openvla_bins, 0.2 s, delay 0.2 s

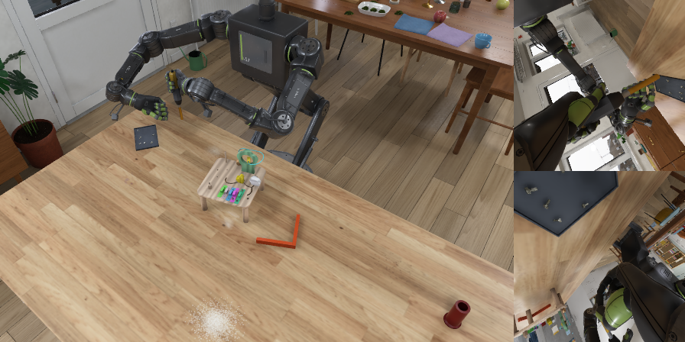R -367 -206 1598, 75 54 -38, 50 -9 86, 0, tips 18 40 106, 19 53 108, 7 43 69, -10 41 61, -21 40 56. L -346 -297 1470, -94 15 29, -13 65 -75, 0, tips 65 -96 79, 21 -33 76, 5 -29 62, -11 -28 57, -27 -37 67. Base. Camera 1890, -2 -70 -71

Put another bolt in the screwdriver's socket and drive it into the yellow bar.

135 126 124 140 154 118 0 128 128 128 128 128 128 128 128 128 128 128 128 128 128 128 128 128 128 128 128 128 0 128 128 128 128 128 128 128 128 128 128 128 128 128 128 128 128 128 128
